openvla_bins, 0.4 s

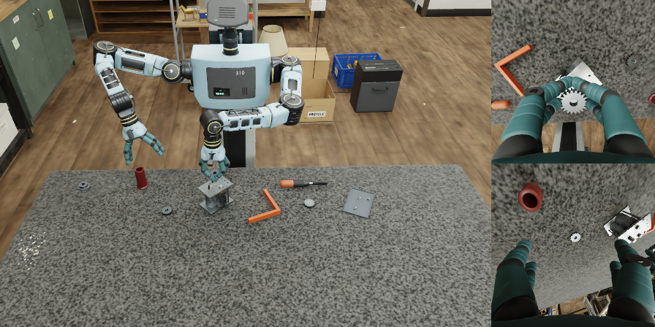R -380 -30 1526, 29 86 42, 96 -25 -14, 112, tips 19 -66 131, 19 66 131, -19 66 131, -19 -66 131. L -113 42 1471, 0 80 60, -100 -3 4, 0, tips 18 4 129, 19 -6 130, -19 -24 131, -19 27 131. Base. Camera 1146, 0 -77 -63

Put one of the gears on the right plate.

130 127 127 128 128 128 255 128 128 128 128 128 128 128 128 128 128 128 128 130 128 128 128 128 128 0 128 128 128 128 128 128 128 128 128 128 128 128 128 115 128
